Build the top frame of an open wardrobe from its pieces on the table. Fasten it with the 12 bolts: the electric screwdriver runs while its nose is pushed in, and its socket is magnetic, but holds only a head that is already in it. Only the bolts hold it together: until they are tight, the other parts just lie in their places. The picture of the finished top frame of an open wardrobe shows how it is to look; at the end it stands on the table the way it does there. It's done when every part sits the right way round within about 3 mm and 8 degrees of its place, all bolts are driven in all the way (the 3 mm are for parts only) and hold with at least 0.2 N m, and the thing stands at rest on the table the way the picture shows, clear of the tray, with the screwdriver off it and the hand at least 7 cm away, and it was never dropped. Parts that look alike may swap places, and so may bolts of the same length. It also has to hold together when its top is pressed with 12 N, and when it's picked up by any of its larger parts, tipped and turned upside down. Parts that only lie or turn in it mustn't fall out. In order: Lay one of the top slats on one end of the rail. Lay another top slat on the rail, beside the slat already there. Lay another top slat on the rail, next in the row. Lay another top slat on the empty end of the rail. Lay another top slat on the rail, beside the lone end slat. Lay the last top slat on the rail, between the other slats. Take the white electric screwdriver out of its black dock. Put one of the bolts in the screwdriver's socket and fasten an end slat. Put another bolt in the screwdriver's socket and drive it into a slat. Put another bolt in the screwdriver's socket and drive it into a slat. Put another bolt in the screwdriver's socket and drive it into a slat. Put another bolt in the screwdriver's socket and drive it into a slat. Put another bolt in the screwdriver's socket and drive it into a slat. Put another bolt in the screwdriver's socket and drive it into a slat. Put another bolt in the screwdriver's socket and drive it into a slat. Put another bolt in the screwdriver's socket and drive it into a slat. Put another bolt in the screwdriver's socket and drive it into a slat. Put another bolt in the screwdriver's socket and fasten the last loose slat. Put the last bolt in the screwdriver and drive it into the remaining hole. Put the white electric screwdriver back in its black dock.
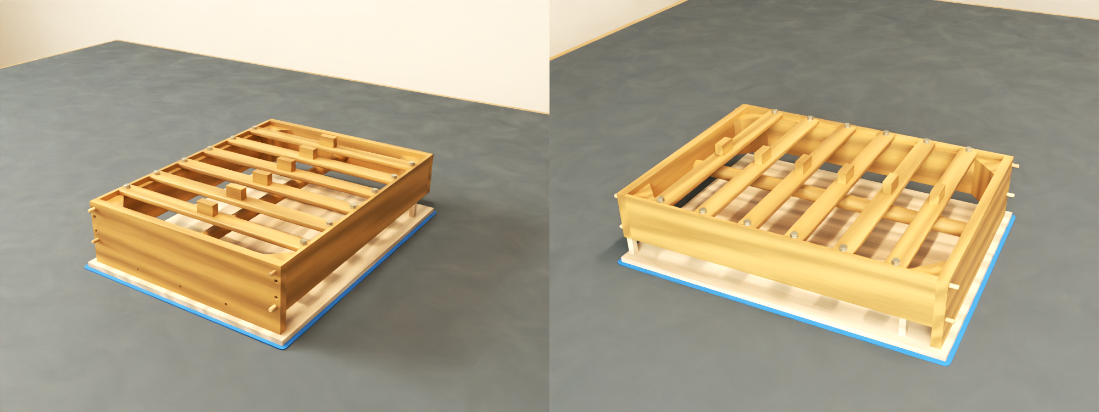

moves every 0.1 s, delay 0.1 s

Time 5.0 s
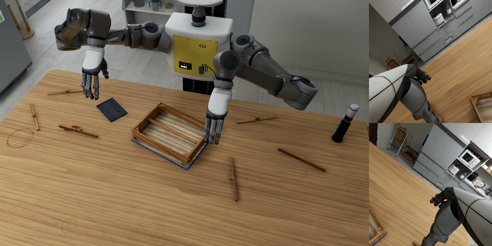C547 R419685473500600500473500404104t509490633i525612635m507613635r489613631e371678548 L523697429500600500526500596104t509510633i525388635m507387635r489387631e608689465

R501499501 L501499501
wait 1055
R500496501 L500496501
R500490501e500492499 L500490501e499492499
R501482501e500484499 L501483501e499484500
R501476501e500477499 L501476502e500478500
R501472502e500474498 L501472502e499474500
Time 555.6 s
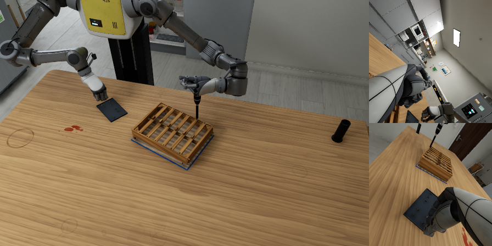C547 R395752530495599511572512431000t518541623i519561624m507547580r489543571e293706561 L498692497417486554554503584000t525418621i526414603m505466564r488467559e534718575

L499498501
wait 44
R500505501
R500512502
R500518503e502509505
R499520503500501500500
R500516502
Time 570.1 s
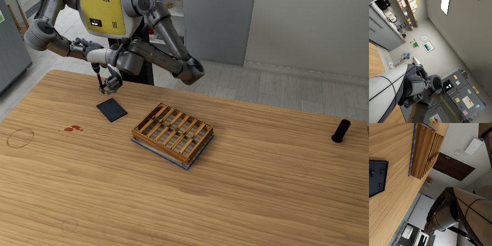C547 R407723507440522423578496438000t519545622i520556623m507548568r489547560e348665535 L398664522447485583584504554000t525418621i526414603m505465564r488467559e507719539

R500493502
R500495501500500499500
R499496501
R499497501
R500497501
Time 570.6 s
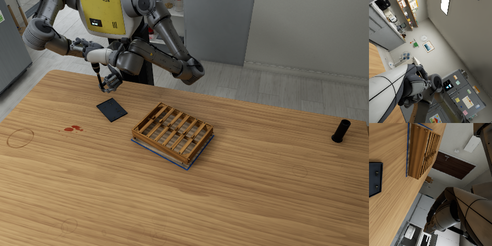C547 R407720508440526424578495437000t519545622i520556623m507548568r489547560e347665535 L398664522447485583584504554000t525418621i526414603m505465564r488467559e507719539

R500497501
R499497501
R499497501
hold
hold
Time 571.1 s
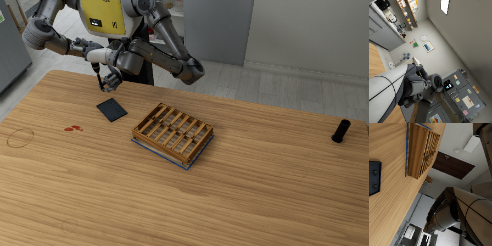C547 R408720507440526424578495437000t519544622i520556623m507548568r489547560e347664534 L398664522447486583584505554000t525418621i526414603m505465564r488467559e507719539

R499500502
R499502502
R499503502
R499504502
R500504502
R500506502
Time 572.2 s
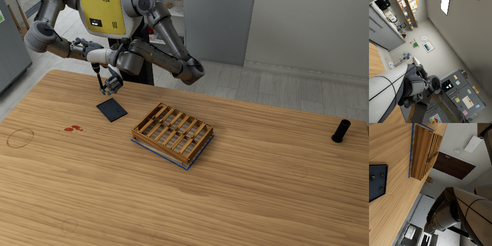C547 R408725508440526424578495437000t519545622i520556623m507548569r489547560e347668535 L398664522447485583584504554000t525418621i526414603m505465564r488467559e507719539

Rt500505498
hold
Rt501505498
Rt500505498
hold
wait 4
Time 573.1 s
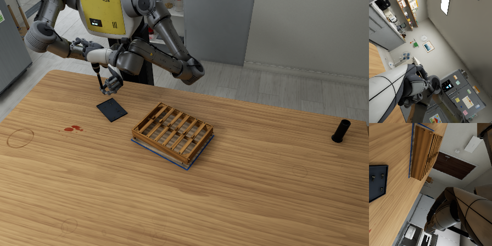C547 R408724508440526424578495437000t519546622i520555623m507549568r489547560e347668535 L398664522447485583584504554000t525418621i526414603m505465564r488467559e507719539

hold
hold
hold
hold
hold
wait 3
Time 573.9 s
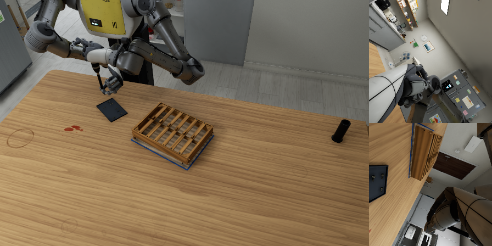C547 R408724508440526424578495437000t519546622i520555623m507549568r489547560e347668535 L398664522447485583584504554000t525418621i526414603m505465564r488467559e507719539

hold
hold
hold
hold
hold
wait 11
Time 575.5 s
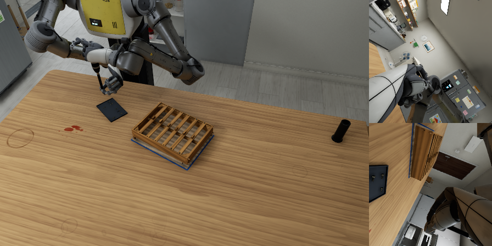C547 R408724508440526424578495437000t519546622i520555623m507549568r489547560e347668535 L398664522447485583584504554000t525418621i526414603m505465564r488467559e507719539

hold
hold
hold
hold
hold
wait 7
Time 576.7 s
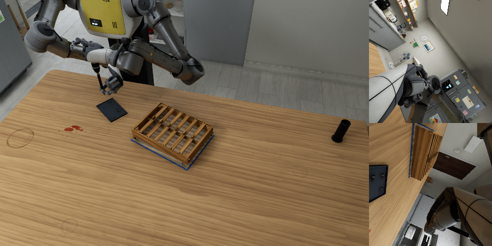C547 R408724508440526424578495437000t519546622i520555623m507549568r489547560e347668535 L398664522447485583584504554000t525418621i526414603m505465564r488467559e507719539

hold
hold
hold
hold
hold
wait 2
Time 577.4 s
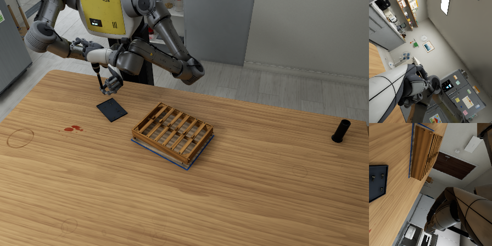C547 R408724508440526424578495437000t519546622i520555623m507549568r489547560e347668535 L398664522447485583584504554000t525418621i526414603m505465564r488467559e507719539

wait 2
R499500501501500499500 L500498501
R499504502504500497500 L504494501
R497508503508500494500t500503499i500497499 L511491500499499500500
R496507504514500489500t500504499i500496498 L525496497499497500500
R495504504519500484500i501496498 L538504494499495500500
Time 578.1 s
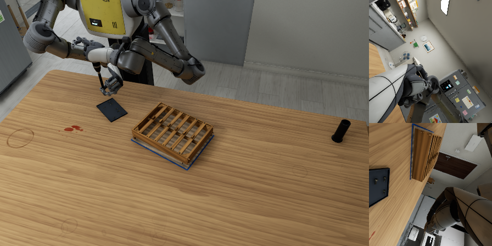C547 R407727508442533426578495437000t519546622i520555623m507549568r489547560e345669535 L400662522446485583584505555000t525418621i526414603m505465564r488467559e509718540

R495503505521500482500t500502499i500498499m499500502r500499502e458502503 L546509493500494500500
R494504505522500482500t500498500i500502500m500497505r500499506 L550511492500493500500
R494504505523500482500t499495501i499505501m500499507r500497510 L551512491499494500500
R493504504523500481500m500499505e453506511 L551512490499494500500e520503531
R492505503523499481500 L551512491499494500500
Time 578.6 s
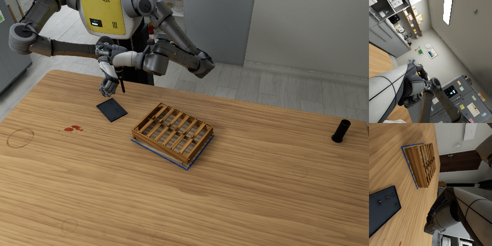C547 R406731511457572446576497435000t519544622i519558624m507547573r489545567e324671537 L423667517437485576576505564000t525418621i526414603m505465564r488467559e522720556

R493505503523498482500m500500502 L552513492499494500500
R494505503521493486500t500499500m500500502r500500501 L552513492499494500500
R494505503518487489500m500500502 L552512491499495500500
R494505503515481492500m499500502 L551512491499495500500
R495504503513478494500m499500502e480478507 L551512491499494500500
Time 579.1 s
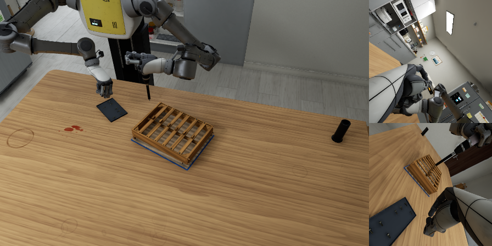C547 R404735513482595476581500442000t518541623i519561624m507547577r489543571e304673544 L450673511428485568568505573000t525418621i526414603m505465564r488467559e530721571

R496503502511478496500m500500502 L551512492499494500500e508498515
R497502502510481497500m500500502 L552512491500494500500
R497501502508483497500m500501502 L552510492499494500500
R497503502508484497500 L550513492499494500500
R497501501506486498500 L541512493499495500500
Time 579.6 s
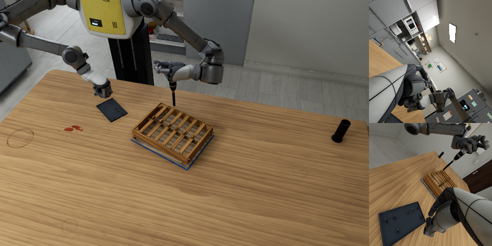C547 R403737515495599490597502474000t518541623i519561624m507546579r489543572e299660545 L476680506420485558558505581000t525418621i526414603m505465563r488467559e534721580

R498501501505489499500 L530513495499497500500
R498501502504491499500 L516515498
R498501501504491499500 L506515500
R498501502504491499500 L500510501
R498501502504490499500
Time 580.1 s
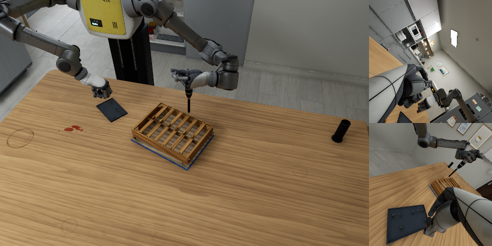C547 R402738515499600499600501494000t518541623i519561624m507547580r489543572e303649544 L490688503417484554554506584000t525418621i526414603m505465563r488467559e534722581

R498501503504487500500
R499502504502484500500
R499503504501481500500
R498504504501479500500
R498504505501476500500 L500499502500499499500
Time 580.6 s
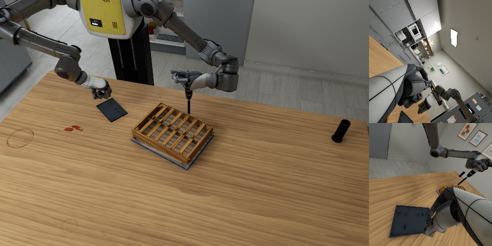C547 R402740516500600503598500519000t518541623i519561624m507547580r489543572e304657543 L490689503417485554554506584000t525418621i526414603m505465563r488467559e533722581

R498504505500473500500e518520493
R497504505500471501500 L499498502
R497505505500471501500
R498506505500471501500
R497506505500471501500e527510492
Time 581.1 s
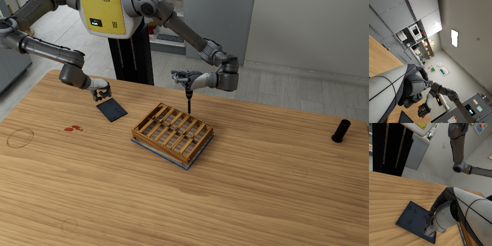C547 R401742518498600503579500562000t518541623i519561624m507547580r489543572e312667540 L490689503417485553553505585000t525418621i526414603m505465563r488467559e533722582

R497505505500471501500 Le502498497
R497505505500471501500
R497505505499471501500
R497507506499471501500
R497506505499471501500e528503496
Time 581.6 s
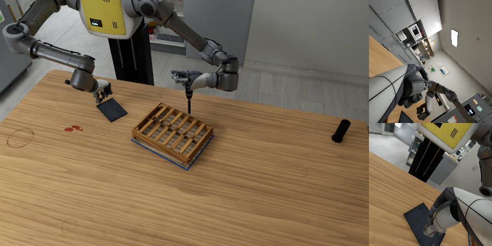C547 R400746520497600502538499593000t518541623i519561624m507547580r489543572e324671537 L490689503417485553553505584000t525418621i526414603m505465563r488467559e534721582

R497505505500470501500
R497505505499471501500
R497506506499471501500
R497505505499471501500e522500497
R497505505499471501500
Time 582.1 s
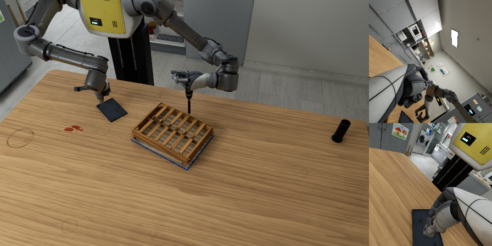C547 R399749522497600500487500599000t518541623i519561624m507547580r489543572e334673536 L490689503417485553553505585000t525418621i526414603m505465563r488467559e534721582

R497505505499471501500
R497504505499471501500e517497500
R497504505499474501500e518487499
R497503504499479501500e516484498
R498503503499487500500 Le500502497
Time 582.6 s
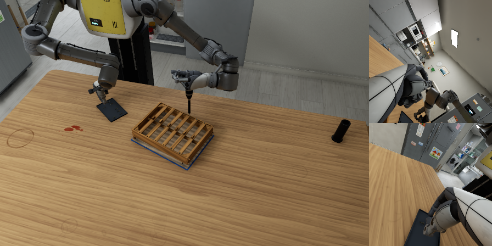C547 R398751524497600498440500580000t518541623i519561624m507547580r489543572e342670535 L490689503417485553553505584000t525418621i526414603m505465563r488467559e534721582

R499500501500495500500
hold
hold
hold
hold
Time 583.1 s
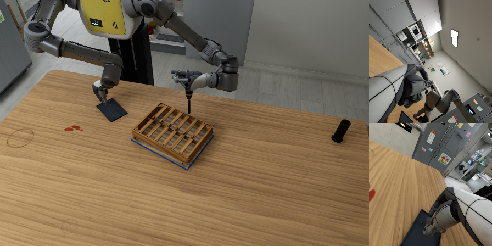C547 R397752525497600497431500573000t518541623i519561624m507547580r489543572e344668535 L490689503417485553553505585000t525418621i526414603m505465563r488467559e534721582

hold
hold
hold
hold
hold
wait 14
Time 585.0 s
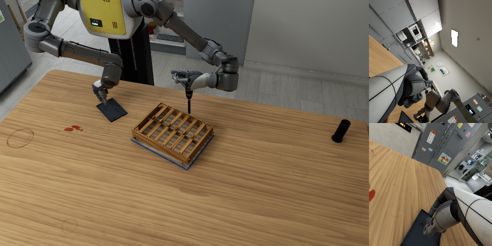C547 R397752525497600497431500573000t518541623i519561624m507547580r489543572e344668535 L490689503417485553553505585000t525418621i526414603m505465563r488467559e534721582

hold
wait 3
L497499501
L495500501
L495501501
hold
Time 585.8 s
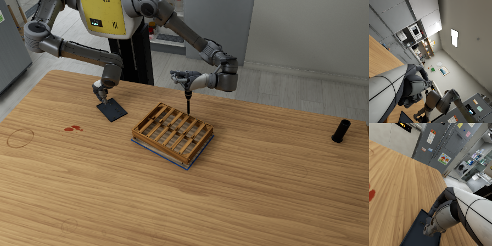C547 R397752525497600497431500573000t518541623i519561624m507547580r489543572e344668535 L489690503417485553553505584000t525418621i526414603m505465563r488467559e534722582

L499500502
L499500502
L499500502
L499500501
L499500501
